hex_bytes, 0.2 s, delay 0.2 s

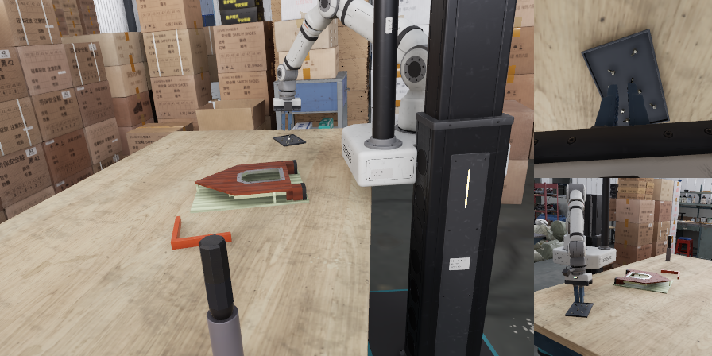R 52 372 1607, -8 100 3, 99 8 7, 11. Base. Camera 427, -3 34 94, 100 8 0

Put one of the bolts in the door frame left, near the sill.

8277F985D82C81C44BE64800800800
